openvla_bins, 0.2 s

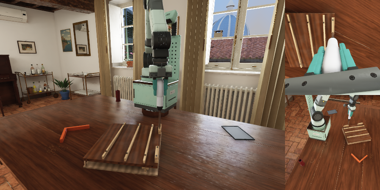R 80 -12 701, 1 96 27, 100 -2 3, 34. Camera 406, -1 -97 -24

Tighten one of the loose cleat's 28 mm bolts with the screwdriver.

128 131 128 128 128 128 0
